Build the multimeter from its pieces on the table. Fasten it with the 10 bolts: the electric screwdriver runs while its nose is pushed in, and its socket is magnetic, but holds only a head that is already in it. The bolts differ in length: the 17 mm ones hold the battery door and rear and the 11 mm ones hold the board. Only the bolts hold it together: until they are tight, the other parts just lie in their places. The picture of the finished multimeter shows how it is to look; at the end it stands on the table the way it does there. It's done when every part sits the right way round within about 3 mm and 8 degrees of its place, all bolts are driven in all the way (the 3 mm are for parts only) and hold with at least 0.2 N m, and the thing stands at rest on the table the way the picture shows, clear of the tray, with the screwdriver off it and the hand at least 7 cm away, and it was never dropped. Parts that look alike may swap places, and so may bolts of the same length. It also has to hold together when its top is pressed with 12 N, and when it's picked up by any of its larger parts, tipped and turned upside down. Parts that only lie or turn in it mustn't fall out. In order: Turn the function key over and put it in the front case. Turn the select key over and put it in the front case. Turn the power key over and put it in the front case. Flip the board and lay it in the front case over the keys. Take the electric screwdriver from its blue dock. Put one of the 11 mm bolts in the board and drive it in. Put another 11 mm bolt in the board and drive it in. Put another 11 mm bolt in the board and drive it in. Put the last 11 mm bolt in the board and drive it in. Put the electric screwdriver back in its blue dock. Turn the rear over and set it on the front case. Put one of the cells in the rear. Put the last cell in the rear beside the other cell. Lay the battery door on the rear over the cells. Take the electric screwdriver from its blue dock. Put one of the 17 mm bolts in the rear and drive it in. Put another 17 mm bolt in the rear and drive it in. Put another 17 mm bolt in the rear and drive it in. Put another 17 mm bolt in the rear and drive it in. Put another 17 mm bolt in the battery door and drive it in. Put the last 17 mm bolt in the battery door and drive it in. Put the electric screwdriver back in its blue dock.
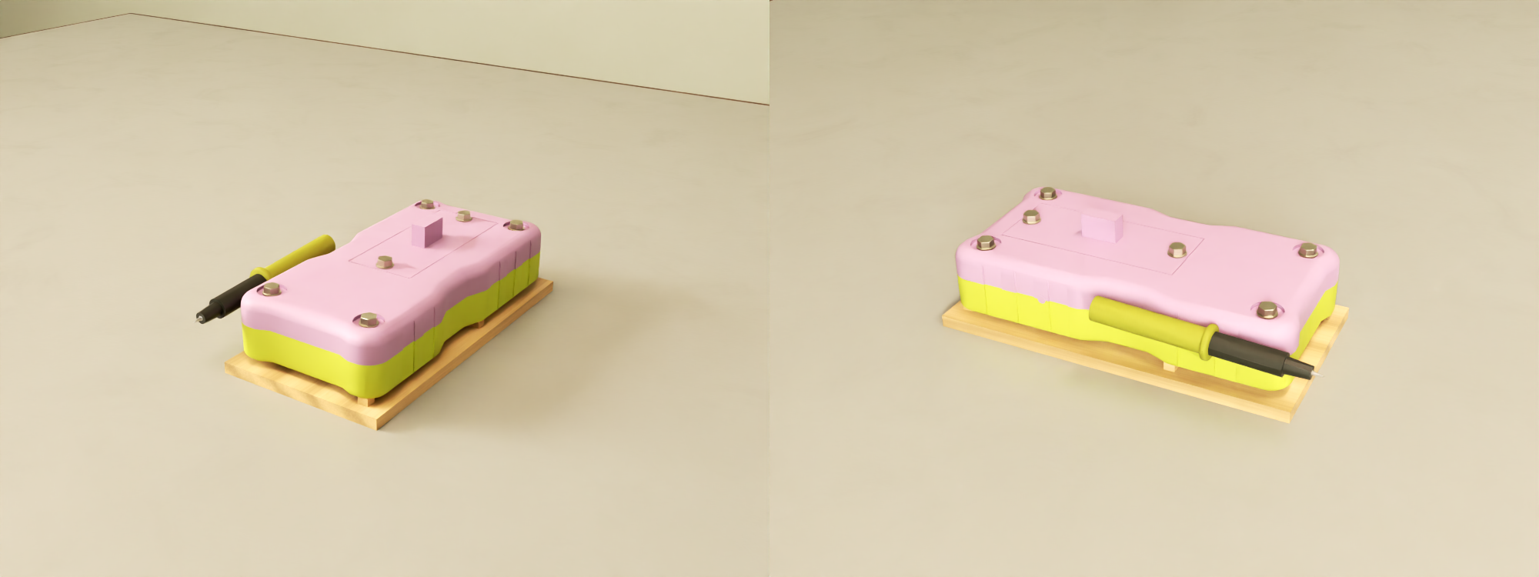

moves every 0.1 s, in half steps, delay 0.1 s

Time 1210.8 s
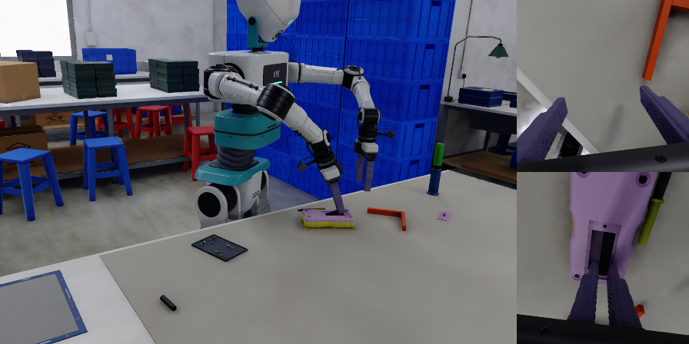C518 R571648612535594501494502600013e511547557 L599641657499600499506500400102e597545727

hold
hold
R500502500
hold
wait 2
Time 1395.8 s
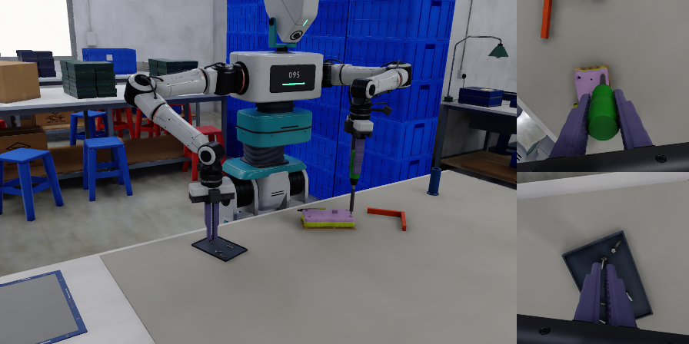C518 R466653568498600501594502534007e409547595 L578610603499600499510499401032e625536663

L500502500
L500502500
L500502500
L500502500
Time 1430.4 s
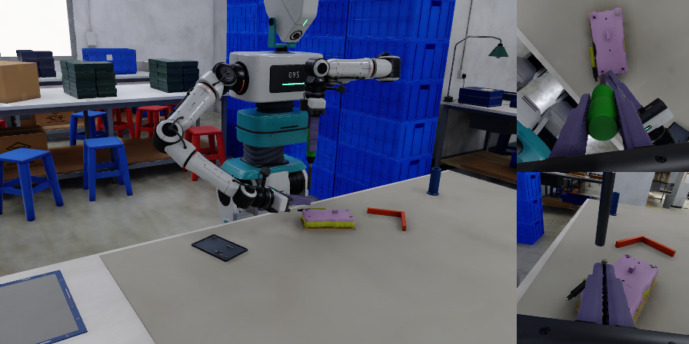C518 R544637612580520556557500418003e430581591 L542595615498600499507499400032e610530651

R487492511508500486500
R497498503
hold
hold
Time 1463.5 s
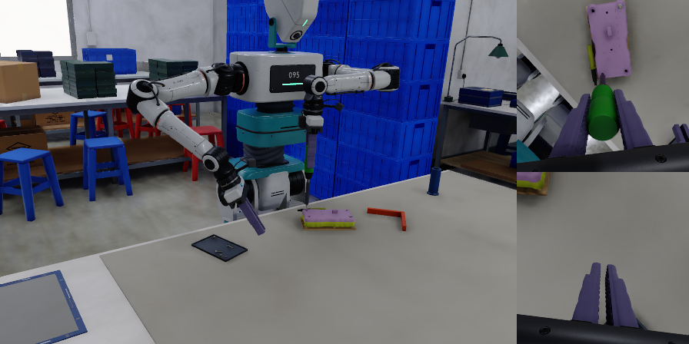C518 R504648564551586498493501400008e411551594 L542609615498600499507499400032e610538650

R468508476504566516500
R468504478505574513500
R469504480507580512500
R468506482509584512500
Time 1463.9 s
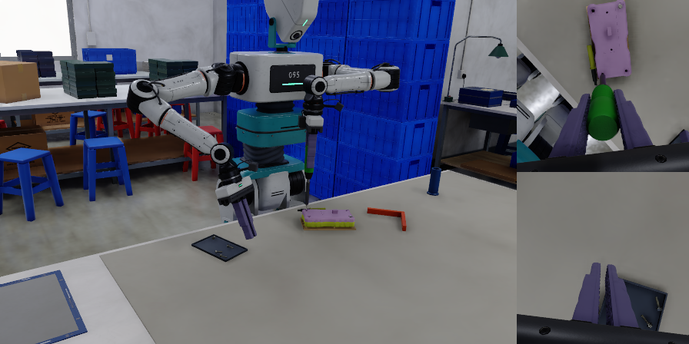C518 R496649559534592479444501417008e411551593 L542609615498600499507499400032e610538650

R467506485512586510500
R467506485514586508500
R465506487515586505500
R467506491514588503500e525510482
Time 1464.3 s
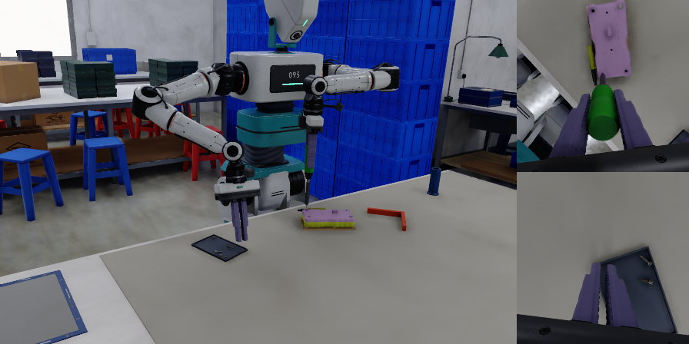C518 R488651555511596473405502468008e415555590 L542609615498600499507499400032e610538650

R469506492516588503500
R471504491516586498500
R470506494516586496500
R472506493513586495500
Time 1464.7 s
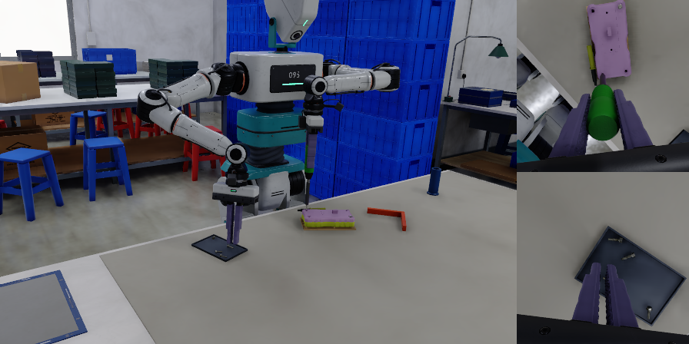C518 R480652554496599483406502534008e419557587 L542609615498600499507499400032e610538650

R476504492512586491500
R478504491511586489500
R478504491508580488500
R482502492505564490500
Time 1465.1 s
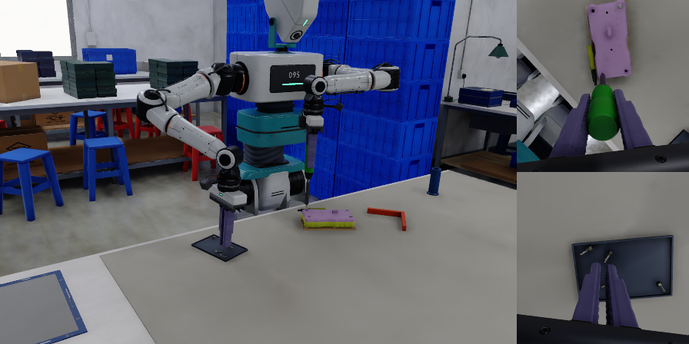C518 R475653553496600496446502584008e419557588 L542609615498600499507499400032e610538650

R490502495504546492500
R495502498501524497500
hold
R500500500
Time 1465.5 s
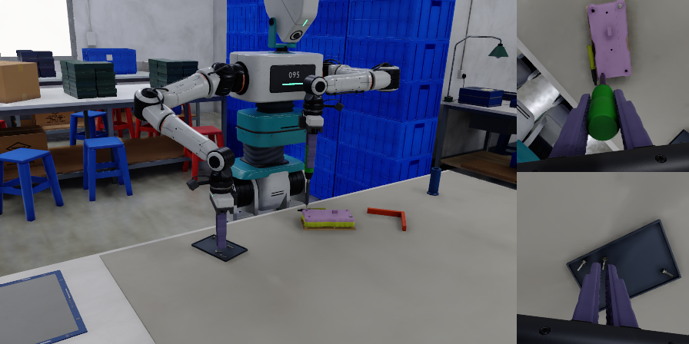C518 R472654553499600498473502596008e416556589 L542609615498600499507499400032e610538650

hold
hold
hold
hold
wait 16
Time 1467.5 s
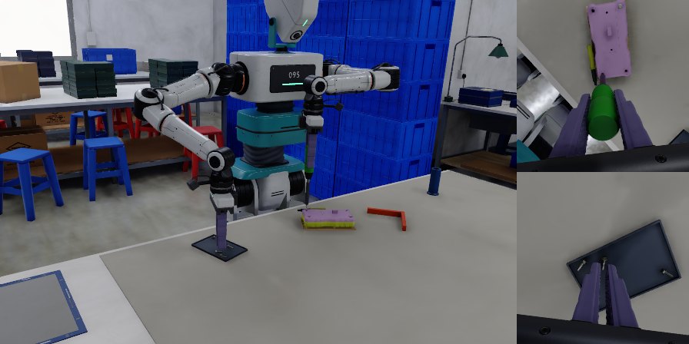C518 R472654553499600498472502596008e417556589 L542609615498600499507499400032e610538650

hold
hold
hold
hold
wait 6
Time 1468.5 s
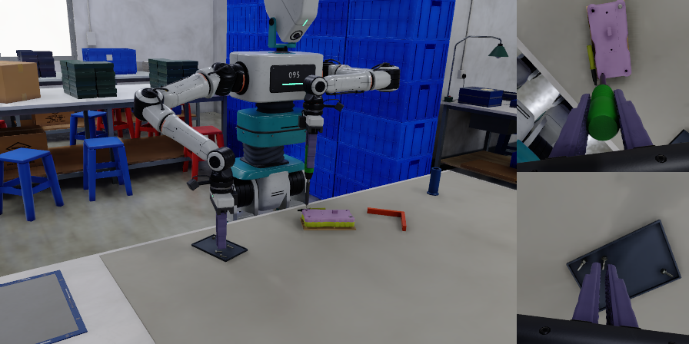C518 R472654553499600498472502596008e417556589 L542609615498600499507499400032e610538650

hold
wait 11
L500500500
L500502500
L500502500
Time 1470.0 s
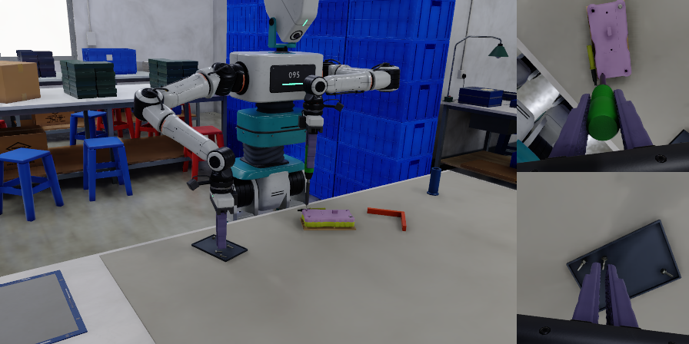C518 R472654553499600498472502596008e417556589 L542610615498600499507499400032e610538650

L501502502
L501504502
L500504500
L500502500
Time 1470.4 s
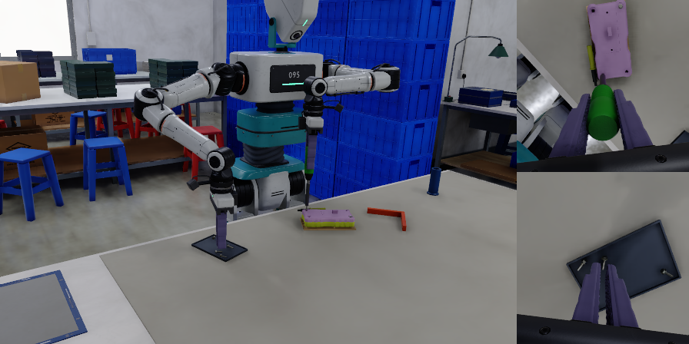C518 R472654553499600498472502596008e417556589 L542611615498600499507499400032e611538650

L500502500
L500502500
hold
hold
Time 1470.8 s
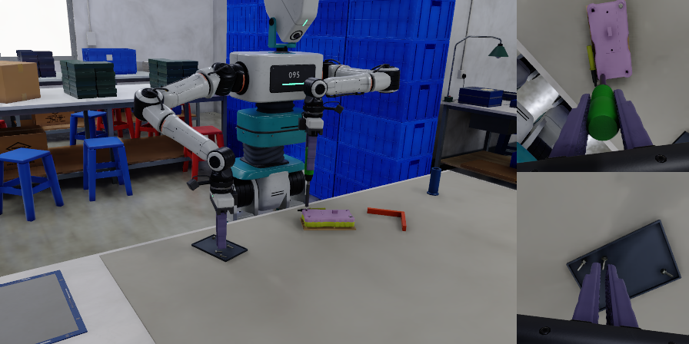C518 R472654553499600498472502596008e417556589 L542611615498600499507499400032e611539650

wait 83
R500502500
R500506500
R499508503
R499510503
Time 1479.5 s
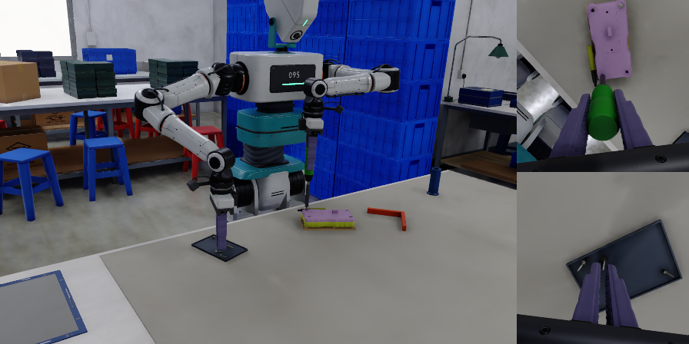C518 R473654553499600498472502596008e417556589 L542612615498600499507499400032e610539650

R500510500
R500512500
R500514500
R500512500e505498496
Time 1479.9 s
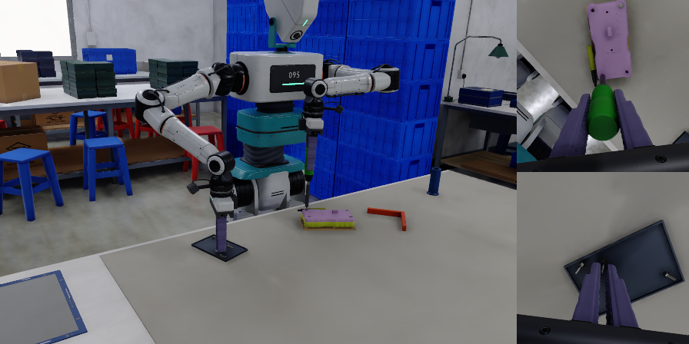C518 R472657553499600498472502596008e417557589 L542612615498600499507499400032e610539650

R502508499
R502504499
hold
hold
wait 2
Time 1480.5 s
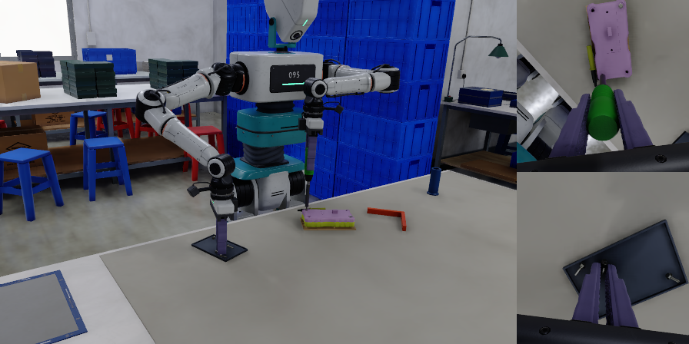C518 R473659553499600498472502596008e418557588 L542612615498600499507499400032e610539650

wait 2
R498500501500498500497
hold
R500500500500500500500
hold
R502502499500500500497
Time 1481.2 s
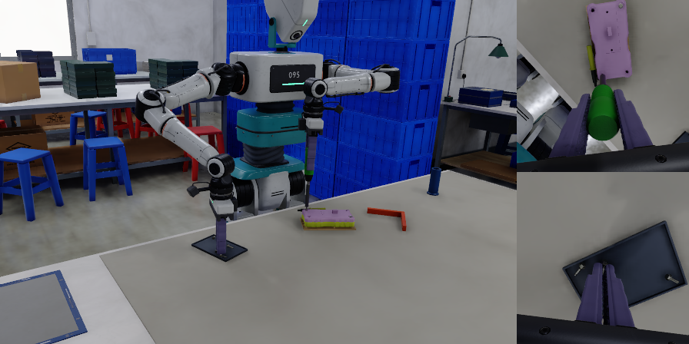C518 R472659553499600498472502596003e418557588 L542612615498600499507499400032e610539650

hold
R500502500
R500500500500500500504
hold
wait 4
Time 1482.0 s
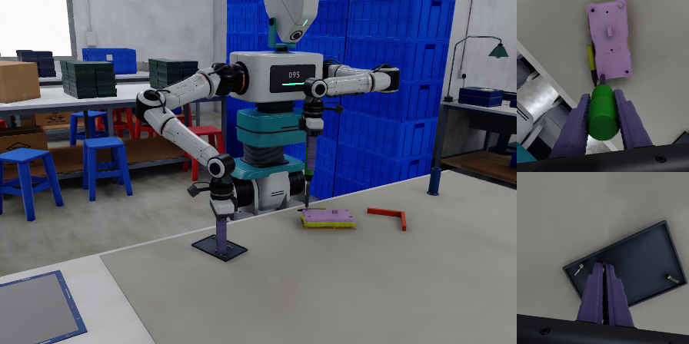C518 R472659553499600498472502596003e418557588 L542612615498600499507499400032e610539650

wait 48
R500494500
R500482500
R506472504500490500500
R517468511501470502500
R529474515499446503500
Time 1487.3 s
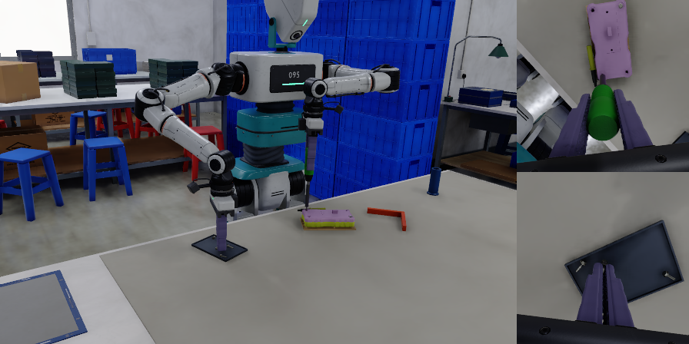C518 R473655553499600498469502595003e417556589 L542612615498600499507499400032e610539650

R539482520497426503500
R547490523496414506500
R549492522496410506500
R551492522494410502500
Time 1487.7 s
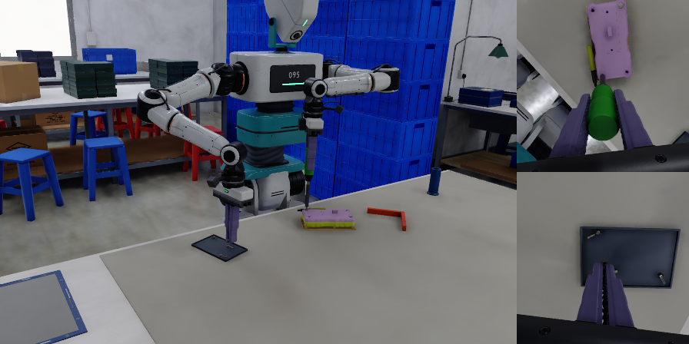C518 R481651557498600495425502567003e420557587 L542612615498600499507499400032e610539650

R551492524494412500500e520502486
R552492525494412500500
R551490524496410500500
R551490524496410500500
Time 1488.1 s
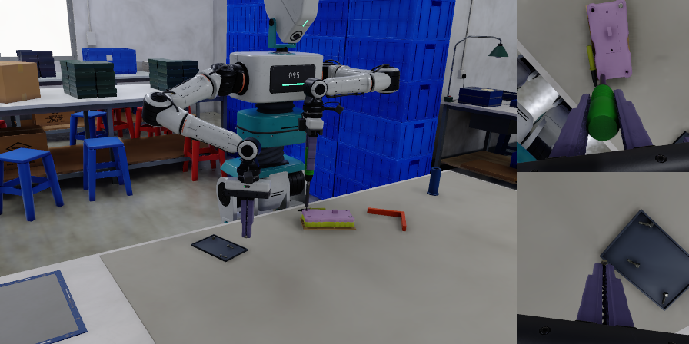C518 R493649560501600490400502504003e425558583 L542612615498600499507499400032e610539650

R552492525495410498500
R552492525494410496500
R552492525496412495500e517496489
R560490529495414491500
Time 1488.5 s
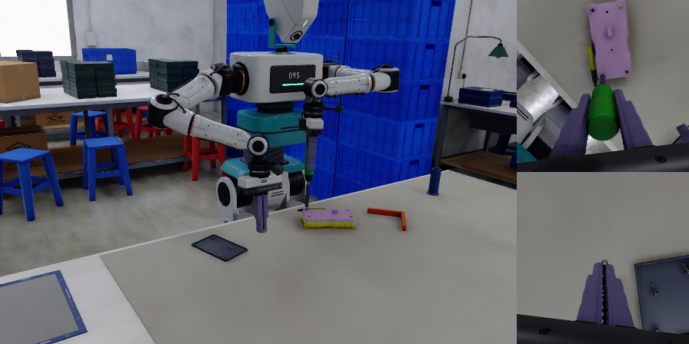C518 R506647565510599490421501439003e429560581 L542612615498600499507499400032e610539650

R573490535493420486500
R586492543492426479500
R595494550492432473500
R601494554494436468500e525512493
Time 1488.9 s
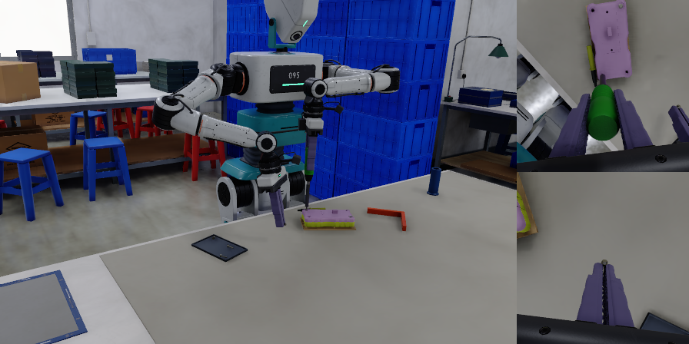C518 R523645573524597495471502404003e434560579 L542612615498600499507499400032e610539650

R604490555499438464500
R604488557504438464500
R601490559507438467500
R599490559510438469500
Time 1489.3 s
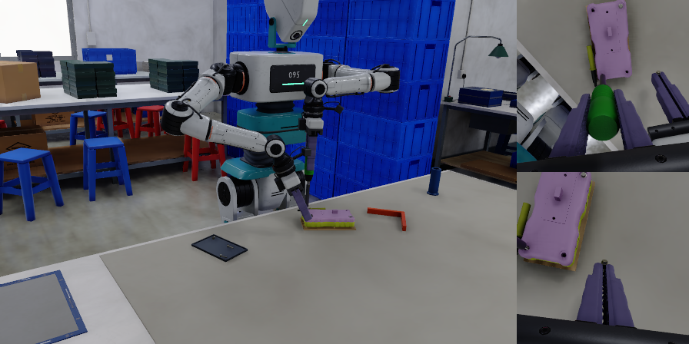C518 R546643586547588511520502402003e441564577 L542612615498600499507499400032e610539650

R598488562514438469500
R593490559516440473500
R582494553517446477500
R558504540513462482500
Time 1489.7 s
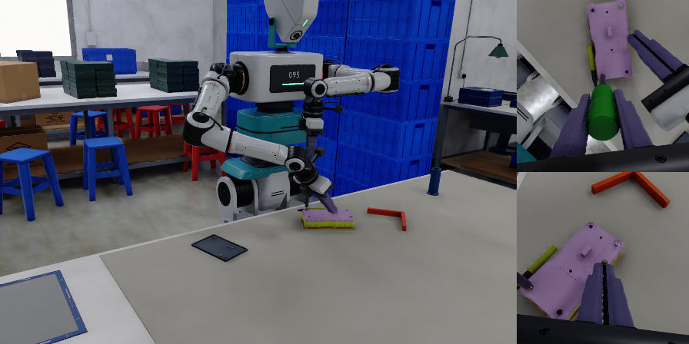C518 R567640599552574543562502422003e458572576 L542612615498600499507499400032e610539650

R529518521507480489500
R509526507
R501526502
R500520500
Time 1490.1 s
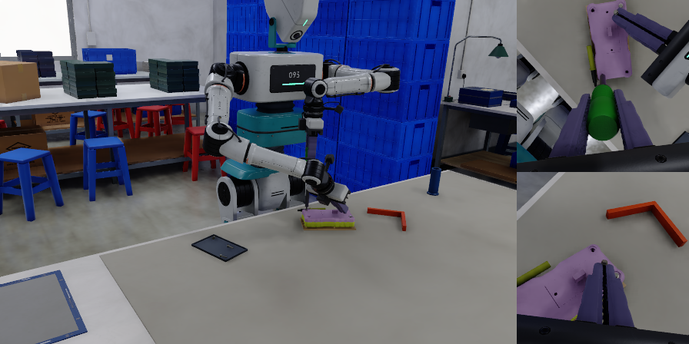C518 R575644605549566558576501435003e470579579 L542612615498600499507499400032e611539650

R498514501
R497508499
hold
R497508499499500503500
